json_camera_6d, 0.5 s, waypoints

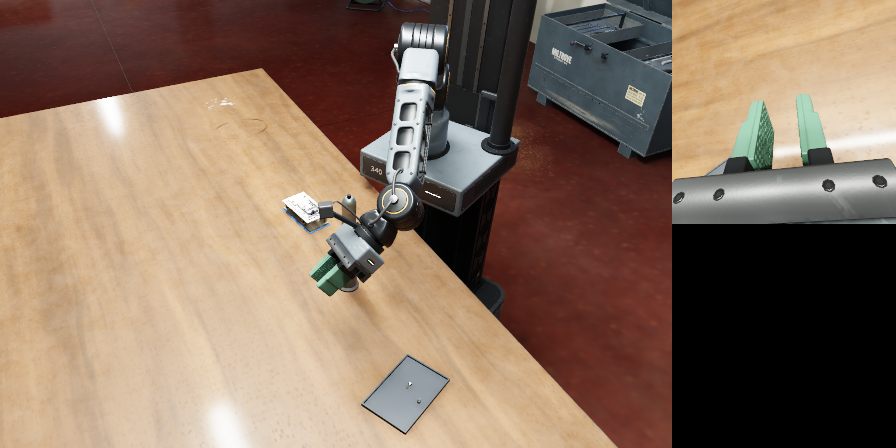R -22 101 1088, -72 69 7, -39 -49 78, 24. Base. Camera 934, 0 -79 -61
{"arm": {"position": [-0.022, 0.101, 1.088], "rotation": [-0.574, -0.530, -0.624, -0.391, -0.492, 0.778], "gripper": 0.024}, "base": [0.000, 0.000, 0.000]}

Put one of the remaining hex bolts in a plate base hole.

{"arm": {"position": [0.121, 0.235, 1.088], "rotation": [-0.361, -0.432, -0.827, -0.736, -0.412, 0.537], "gripper": 0.024}, "base": [0.000, 0.000, 0.000]}
